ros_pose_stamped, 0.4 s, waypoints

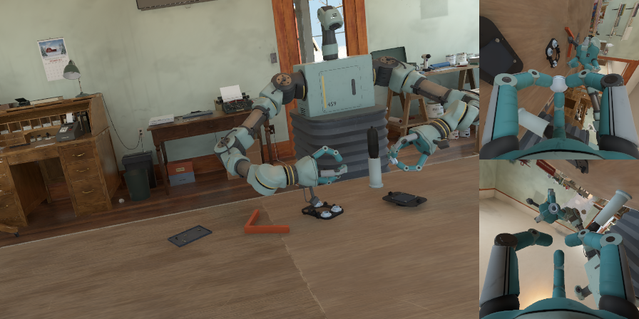R 499 -169 900, 0 100 0, -100 0 0, 23, tips 0 -20 133, 16 9 132, -17 9 132. L 521 -25 893, -1 -91 -42, 50 -37 78, 23, tips 0 19 131, 17 -10 132, -18 -10 131. Base. Camera 1575 -577 1247, -97 9 -24, 13 98 -15
right_pose: {position: {x: 0.4990, y: -0.1687, z: 0.9002}, orientation: {x: -0.500, y: 0.501, z: 0.501, w: 0.499}}
right_gripper: {position: 0.0225}
right_thumb: {thumb_x: 0.0000, thumb_y: -0.0199, thumb_z: 0.1327}
right_index: {index_x: 0.0162, index_y: 0.0092, index_z: 0.1322}
right_middle: {middle_x: -0.0168, middle_y: 0.0095, middle_z: 0.1323}
left_pose: {position: {x: 0.5214, y: -0.0251, z: 0.8925}, orientation: {x: 0.815, y: 0.215, z: -0.143, w: 0.518}}
left_gripper: {position: 0.0235}
left_thumb: {thumb_x: 0.0000, thumb_y: 0.0193, thumb_z: 0.1315}
left_index: {index_x: 0.0170, index_y: -0.0096, index_z: 0.1318}
left_middle: {middle_x: -0.0177, middle_y: -0.0101, middle_z: 0.1315}
base: {forward: 0.0000, left: 0.0000, turn_left: 0.000}

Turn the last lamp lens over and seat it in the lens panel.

right_pose: {position: {x: 0.4989, y: -0.1691, z: 0.9003}, orientation: {x: -0.500, y: 0.501, z: 0.500, w: 0.499}}
right_gripper: {position: 0.0228}
right_thumb: {thumb_x: 0.0000, thumb_y: -0.0198, thumb_z: 0.1327}
right_index: {index_x: 0.0165, index_y: 0.0093, index_z: 0.1323}
right_middle: {middle_x: -0.0173, middle_y: 0.0097, middle_z: 0.1324}
left_pose: {position: {x: 0.5028, y: -0.1260, z: 0.9000}, orientation: {x: 0.705, y: 0.188, z: -0.178, w: 0.660}}
left_gripper: {position: 0.0089}
left_thumb: {thumb_x: 0.0000, thumb_y: 0.0167, thumb_z: 0.1303}
left_index: {index_x: 0.0142, index_y: -0.0086, index_z: 0.1309}
left_middle: {middle_x: -0.0148, middle_y: -0.0082, middle_z: 0.1301}
base: {forward: 0.0001, left: 0.0000, turn_left: 0.000}
